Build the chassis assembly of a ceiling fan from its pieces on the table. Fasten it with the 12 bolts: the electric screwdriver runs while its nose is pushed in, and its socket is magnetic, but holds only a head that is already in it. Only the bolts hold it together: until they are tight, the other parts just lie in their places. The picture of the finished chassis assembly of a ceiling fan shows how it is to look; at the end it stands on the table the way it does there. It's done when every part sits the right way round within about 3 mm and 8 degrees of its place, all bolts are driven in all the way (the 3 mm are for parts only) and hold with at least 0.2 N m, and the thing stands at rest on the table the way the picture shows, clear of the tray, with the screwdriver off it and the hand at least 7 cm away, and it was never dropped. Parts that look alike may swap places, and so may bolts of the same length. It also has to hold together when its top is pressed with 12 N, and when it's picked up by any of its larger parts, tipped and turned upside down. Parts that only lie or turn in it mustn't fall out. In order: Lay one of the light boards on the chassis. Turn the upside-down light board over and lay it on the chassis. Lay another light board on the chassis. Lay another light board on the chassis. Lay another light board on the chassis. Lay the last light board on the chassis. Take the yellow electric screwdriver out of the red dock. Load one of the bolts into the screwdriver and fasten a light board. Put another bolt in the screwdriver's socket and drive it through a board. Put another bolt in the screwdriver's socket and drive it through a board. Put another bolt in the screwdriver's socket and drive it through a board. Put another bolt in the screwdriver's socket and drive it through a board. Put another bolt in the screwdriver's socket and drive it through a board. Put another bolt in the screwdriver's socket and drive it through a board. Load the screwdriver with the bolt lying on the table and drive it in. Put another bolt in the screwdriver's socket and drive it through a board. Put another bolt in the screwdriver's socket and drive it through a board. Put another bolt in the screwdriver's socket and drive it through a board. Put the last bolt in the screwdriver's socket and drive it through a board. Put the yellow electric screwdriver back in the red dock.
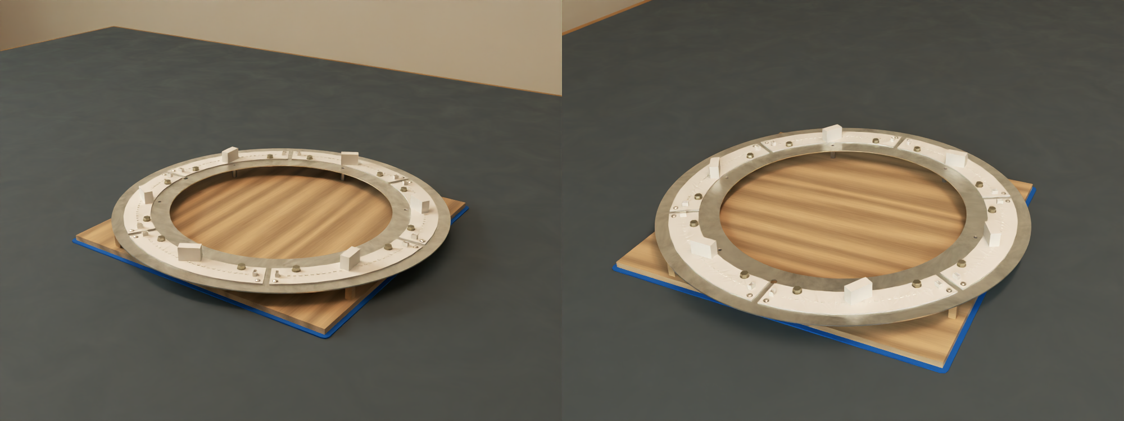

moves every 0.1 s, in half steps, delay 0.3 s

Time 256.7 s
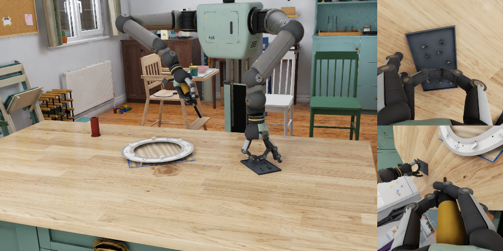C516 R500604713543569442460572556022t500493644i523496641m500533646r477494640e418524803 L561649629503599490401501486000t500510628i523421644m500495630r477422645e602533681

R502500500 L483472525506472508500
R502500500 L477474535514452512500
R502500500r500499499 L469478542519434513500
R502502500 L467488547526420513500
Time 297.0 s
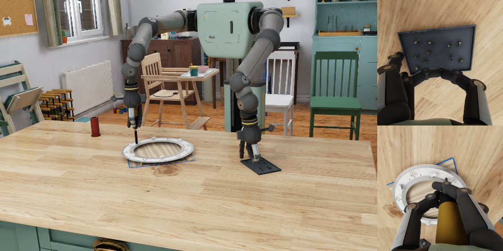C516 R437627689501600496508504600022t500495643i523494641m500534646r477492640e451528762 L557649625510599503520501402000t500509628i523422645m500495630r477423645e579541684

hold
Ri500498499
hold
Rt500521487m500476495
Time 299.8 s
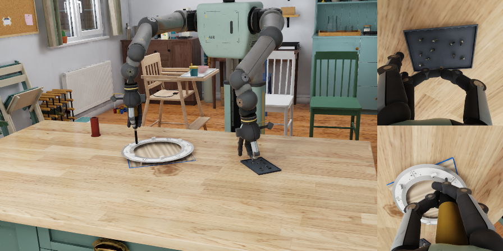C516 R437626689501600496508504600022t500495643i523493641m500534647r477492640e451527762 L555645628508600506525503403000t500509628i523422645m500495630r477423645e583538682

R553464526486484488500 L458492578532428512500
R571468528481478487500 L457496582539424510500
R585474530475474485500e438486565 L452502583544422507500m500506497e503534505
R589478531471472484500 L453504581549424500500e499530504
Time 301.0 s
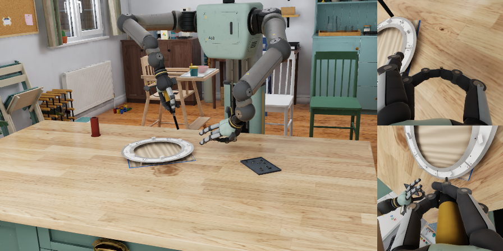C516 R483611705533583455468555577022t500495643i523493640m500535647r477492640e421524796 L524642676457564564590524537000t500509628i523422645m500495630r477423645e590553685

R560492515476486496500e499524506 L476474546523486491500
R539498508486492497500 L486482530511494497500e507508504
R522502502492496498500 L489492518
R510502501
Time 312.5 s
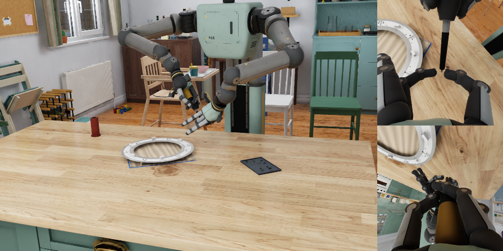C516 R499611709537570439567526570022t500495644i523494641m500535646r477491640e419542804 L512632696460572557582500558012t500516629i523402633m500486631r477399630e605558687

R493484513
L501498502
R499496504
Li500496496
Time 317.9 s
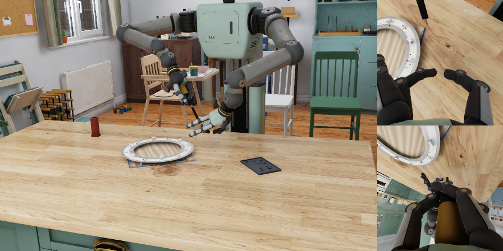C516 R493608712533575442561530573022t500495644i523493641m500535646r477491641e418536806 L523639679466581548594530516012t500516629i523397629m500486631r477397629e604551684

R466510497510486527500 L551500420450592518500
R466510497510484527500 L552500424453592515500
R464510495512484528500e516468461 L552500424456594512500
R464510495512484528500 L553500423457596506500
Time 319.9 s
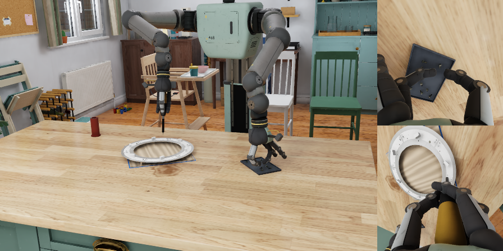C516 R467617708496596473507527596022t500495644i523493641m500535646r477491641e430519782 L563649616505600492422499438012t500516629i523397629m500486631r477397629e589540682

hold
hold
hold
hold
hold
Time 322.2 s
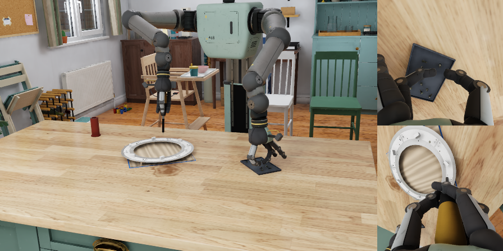C516 R467617708496596473507527596022t500495644i523493641m500535646r477492640e430519782 L563649616505600491422499438012t500516629i523397629m500486631r477397629e589540682

hold
Ri500498498r500501501
hold
Ri500498499
Ri500499500
Rr500499500
Rt500516491
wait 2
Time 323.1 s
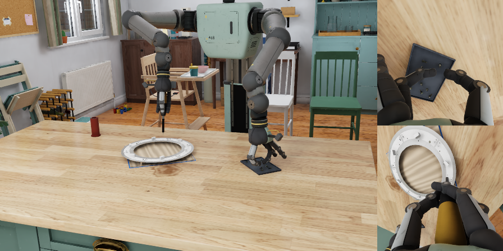C516 R467617708496596473507527596022t500495644i523493641m500535646r477492641e430519782 L563649616505600491422499438012t500516629i523397629m500486631r477397629e589540682

hold
hold
hold
hold
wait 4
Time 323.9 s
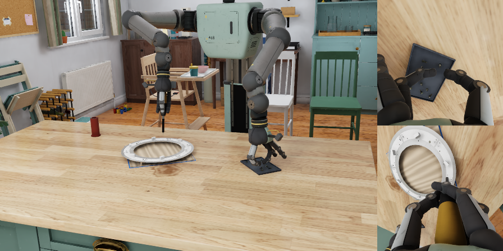C516 R467617708496596473507527596022t500495644i523493641m500535646r477492641e430519782 L563649616505600491422499438012t500516629i523397629m500486631r477397629e589540682

R500500502 L501498504
R500504502 L501504504
R500508502 L500512506
R498514500498500500500 L499520506
R498518500r500500499 L499520504498500500500
R498516501 L500516506
R500510500 L501510504
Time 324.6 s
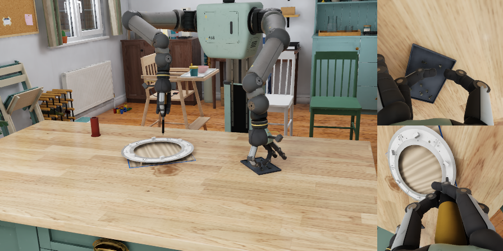C516 R467619707496596473507527596022t500495644i523493641m500535646r477492641e430521782 L563651616505600492422499437012t500516629i523397629m500486631r477397629e588542682

R502504500 L501506504
R501502502 L501502504t500497500m500503500
R500502502 Lt500496501m500505500
R500502502r500501501 Lm500505500
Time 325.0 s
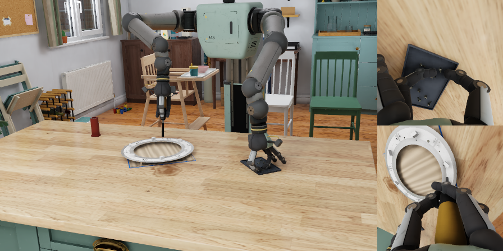C516 R467622707496596472507528596022t500495644i523493641m500535646r477491640e430523782 L563655616505599491422498437012t500515628i523397629m500486631r477397629e587545683

R501500504 Lt500496501m500505500
R500498508 Lt500497500m500505500
R500500508 Lt500496500m500505500
R500498506r500499500 Lt500496500
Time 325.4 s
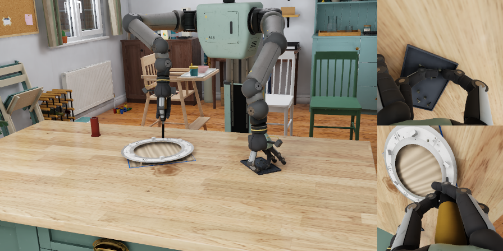C516 R467623707496596472507528596022t500495644i523493641m500535646r477492640e430523781 L563655616505599491422498437004t500512629i523397629m500490631r477397629e586545683

R502498507 Lt500496500
R501498504502500499500 Lt500500499i500501501m500502499
R497498495509500498500 Lt500499498i500504504m500505497r500503502
R495498486516500496500 L503498505t500497497i500506505m500508495r500506505
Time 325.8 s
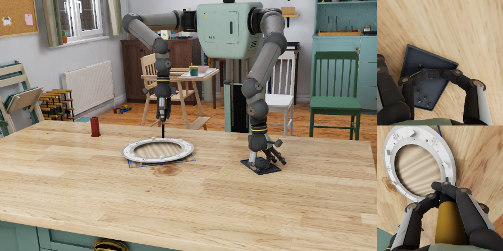C516 R467623707496596472507528596022t500495644i523493641m500535646r477492641e430523782 L563655616505599491422498437000t500509629i523397629m500494631r477397629e586545683

R496498483520500495500 L501492504i500506505m500507496r500506505
R496498483519500497500 L501486504i500506505r500506505
R496498483519500497500 L501478504i500506505r500506505
R495498486516500496500i500499500 L501472504i500507505r500506505
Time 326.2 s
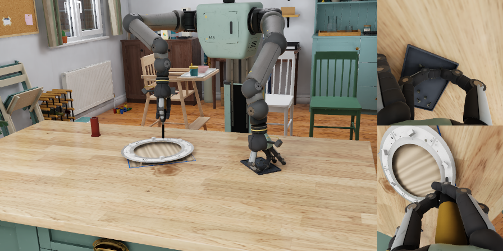C516 R466624705498598479507521598022t500495644i523493641m500535646r477491641e434523777 L563655616505599491422499437000t500509628i523401633m500495630r477400631e586545683

R498496493 L501470504i500506504m500507496r500507505
L500478506r500507505
Ri500499499 L500486506i500505503
Li500505503r500504502
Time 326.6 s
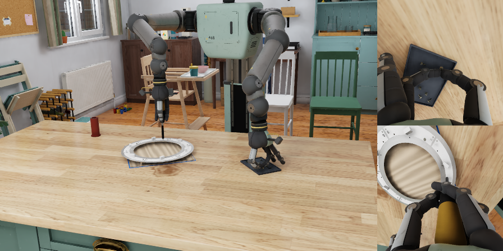C516 R465624702501600492508508599022t500495644i523493641m500535646r477491641e439523771 L563650616505599491422498438000t500509629i523410639m500495630r477407637e589541682

Li500505503r500502501
R500498502 Li500504502r500502501
L501498504r500504502
Li500502501
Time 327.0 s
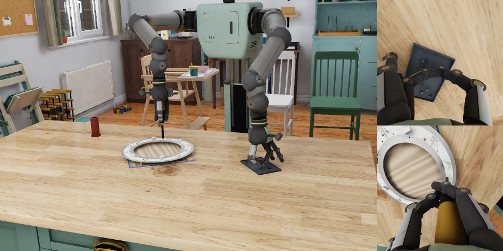C516 R465624702501600492508508599022t500495644i523493641m500535646r477491641e439523771 L563648616505599491422498437000t500509629i523414642m500495630r477413641e590540682

R500502502 Li500503501
R501508502 Lr500503501
R501512504 Li500503501r500503501
R501514504 Li500503501r500503501
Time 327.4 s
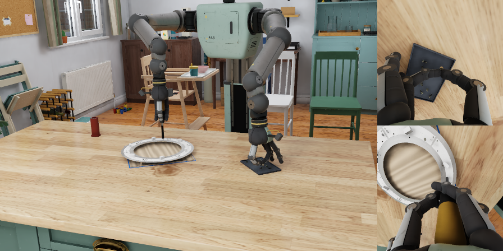C516 R465625701501600492508508599022t500495644i523493640m500535646r477491641e440524771 L563649616505599491422498438000t500509629i523419644m500495630r477417643e590540682

Lr500503501
R499510506
R498512508t500516492
Ri500500501
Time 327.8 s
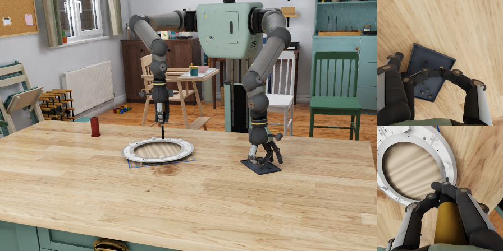C516 R466626701500600492508508599021t500495644i523493640m500535646r477491641e440524771 L563649616505599491422498438000t500509629i523422645m500495630r477421644e590540682

R497512505m500472492
R497514503r500500499
hold
R499514504i500499499
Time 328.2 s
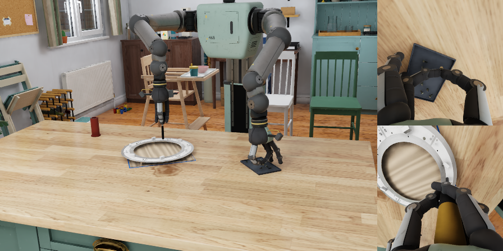C516 R465626702501600492508508599021t500495644i523493641m500535646r477491641e440525771 L563649616505599491422498438000t500509629i523422645m500495630r477422645e590540682

R501514504
R500514506r500501501
R500514506500500500500
R498514508
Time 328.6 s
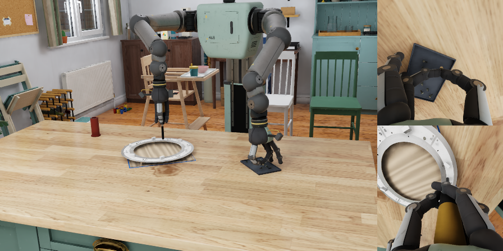C516 R466626701501600492508508599021t500496644i523493641m500535646r477491640e440525770 L563649616505599491422498438000t500509629i523422645m500495630r477422645e589540682

hold
R498514508502500499500
Rr500499500
R500514508
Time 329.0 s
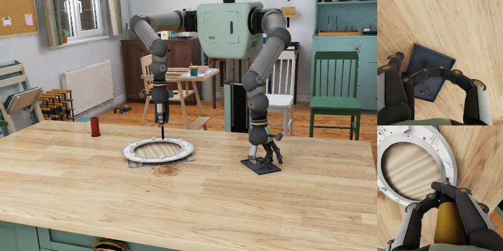C516 R466626701501600492508508599021t500496644i523492641m500535646r477491641e440525770 L563649616505599491422498438000t500509629i523422645m500495630r477422645e589540682

R500516508
R500516508502500500500
R500514508
R500514508502500499500
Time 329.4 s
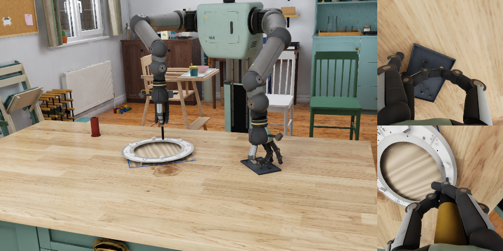C516 R466627701501600493508507599021t500496644i523492641m500535646r477491641e441525770 L563649616505599491422498438000t500509629i523422645m500495630r477422645e590540682

hold
R500516508504500499500
hold
hold
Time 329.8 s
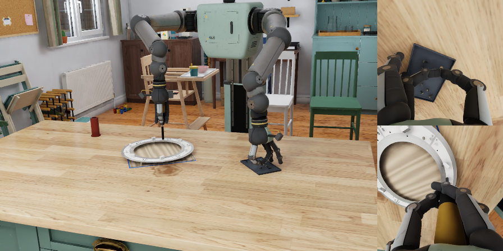C516 R465627701501600494508506600021t500496644i523492641m500534646r477491641e441525769 L563649616505599491422498438000t500509629i523422645m500495630r477422645e590540682

hold
Rt500523484m500476496r500499499
Rr500500499
hold
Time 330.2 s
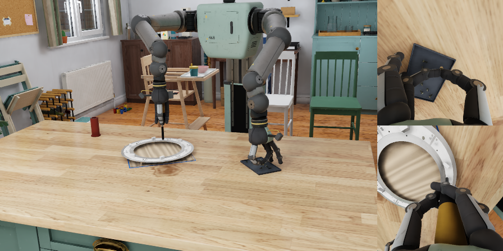C516 R466627701501600495507505600021t500495644i523492640m500534646r477491641e442525769 L563649616505599491422498438000t500509629i523422645m500495630r477422645e590540682

Rt500522486m500474495
Rr500501501
hold
hold
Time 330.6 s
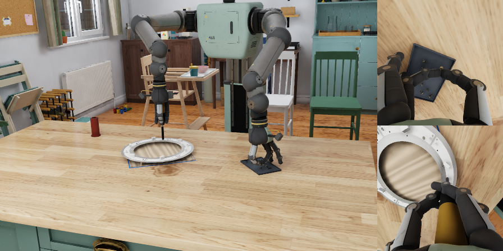C516 R466627701501600495508505600021t500496643i523492640m500535646r477490640e442525769 L563649616505599491422498438000t500509629i523422645m500495630r477422645e590540682

Re493568511
hold
Rm500475496r500499500 L499492506
Rt500522485m500475495e505500495 L496484507
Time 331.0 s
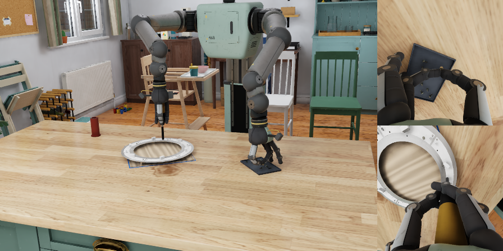C516 R466627701501600494508506600021t500496643i523492640m500535647r477491641e441530770 L564649616505599491422498437000t500509629i523422645m500495630r477422645e590540682

R499510510 L492478516503492503500e500490500
R499508510 L484472529507478506500
R499504510r500500499 L473470541512458511500
R499496512 L467482558519438513500
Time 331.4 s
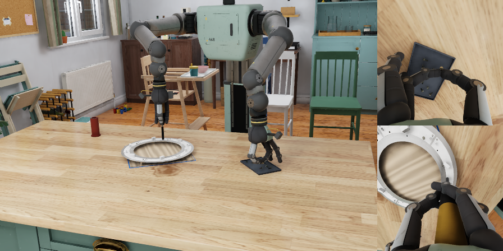C516 R466626701501600495508505600021t500496643i523492640m500535647r477491641e441531770 L562645618504600493425498434000t500509629i523422645m500495630r477422645e592539681

R503486511500498498500 L459486566527420515500
R507482512497496497500r500501500 L454494575533408515500
R517472513493490494500m500476495r500501501 L453500579541402510500
R530466514488484489500m500475495 L455500581547402504500
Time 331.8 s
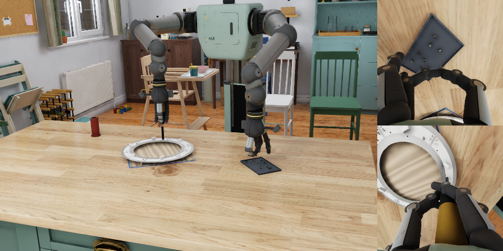C516 R466625701501600493507507600021t500496643i523492640m500535647r477491640e440530771 L554642630494599508466506406000t500509629i523422645m500495630r477422645e596538681

R538468514481480487500 L453502581550404498500e476528506
R544472515475476485500t500522486r500499500 L453502579551406492500e480516505
R551474517469470484500e456520559 L451500578557408488500e478516505
R555474518465468483500 L453502579560412482500e478522505
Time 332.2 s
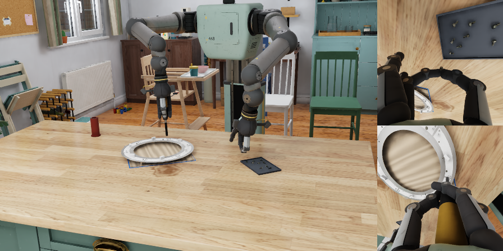C516 R471620703509598485497516599021t500496643i523493641m500535647r477491641e433528778 L544642644480594528528533410000t500509629i523422645m500495630r477422645e596544682

R557476519463470484500 L455504579564418477500e478528507
R559474519460470488500 L456502578567420473500e477532509
R559478519459470490500 L454502577568424468500e474534512
R558478517459472490500m500474494 L453502581573430463500e469540515
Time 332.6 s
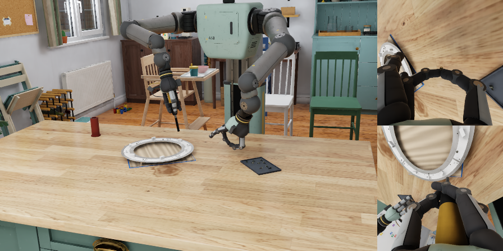C516 R485614706527588462477545586021t500497643i523493641m500536647r477491641e424533791 L532643663464578551581553476000t500509629i523422645m500495630r477422645e594548683

R552482513463478493500 L454498577571440462500e476540513
R546488507468482494500 L457486574565450465500e493532511
R538492505474486496500i500498499 L462476567551462470500
R530496503480490497500t500521486 L470472554534476480500
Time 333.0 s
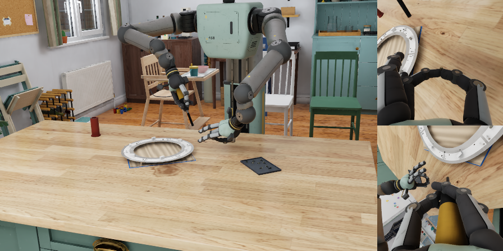C516 R496610709539575446466566567021t500497643i523493641m500536647r477491641e419540803 L523643678454560565589528536000t500509629i523422645m500495630r477422645e591556685

R518500501488494499500 L478478540519488490500
R511500499 L486484523509494496500
R504500499498500500500 L495492513
hold
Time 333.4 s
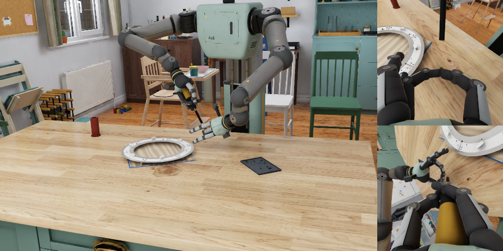C516 R503609708545565439463576553021t500497643i523493641m500536647r477491641e419545806 L515637690449549571582500558000t500509629i523422645m500495630r477422645e595561687

hold
hold
hold
hold
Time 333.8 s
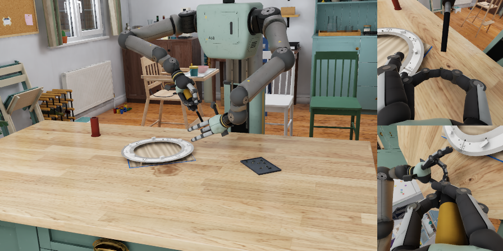C516 R504609708546565439463576553021t500497643i523493641m500536647r477491641e419545806 L515637690449548571581500558000t500509629i523422645m500495630r477422645e596561688

hold
hold
hold
hold
hold
hold
Rt500521487
hold
hold
hold
hold
hold
hold
hold
hold
hold
Rm500473494
hold
hold
hold
Rt500520487
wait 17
L500496506
L497494512500502502500
L496490517
L493484519
L494484517
L493484513
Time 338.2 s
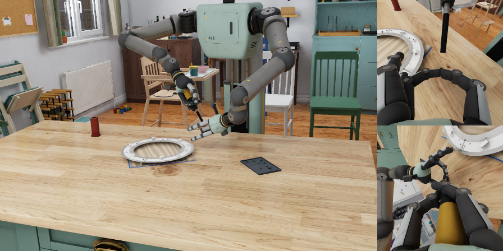C516 R504609708546565439463576553021t500497643i523493641m500536647r477491641e419545806 L514636692449548572582500558000t500509629i523422645m500495630r477422645e597562688

L495488511
L498490510
L498490508
L499492506
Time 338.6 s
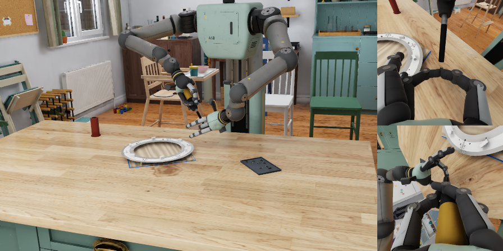C516 R504609708546565439463576553021t500497643i523493641m500536647r477491641e419545806 L513633694449548572582500558000t500509629i523422645m500495630r477422645e600562688

L499494506
L499496506
L499496506
L498498508
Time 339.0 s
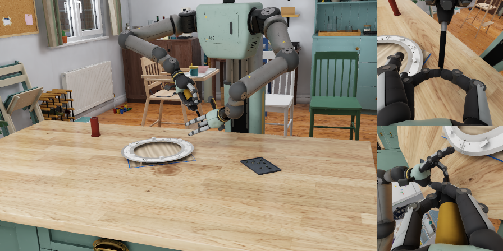C516 R504609708546565439463576553021t500497643i523493641m500536647r477491641e419545806 L512632695449548572582500558000t500509629i523422645m500495630r477422645e601562688

R500500502502502499500 L498498508497500497500
R498498500506512491500 L499496506486500490500
R499498496511522482500 L501494502477500484500
R499498498514528479500m500473493 L501492502473500483500
